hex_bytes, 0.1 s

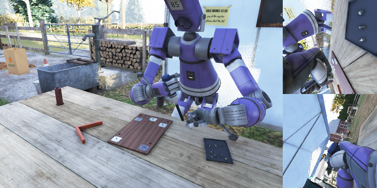R 166 210 751, 91 -42 3, 0 -8 -100, 0, tips 35 66 101, 20 38 67, 6 37 67, -9 34 61. L 186 418 737, -87 46 15, -22 -9 -97, 0, tips 18 -41 106, 19 -51 107, 7 -44 67, -10 -42 60. Base. Camera 498, 0 35 94, 100 0 0

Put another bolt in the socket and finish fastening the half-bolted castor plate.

800800800800800800FFF7F37F88068008008008008008008008008008077FF7F4800800800FFF800800800800800800800800800800800800800800800
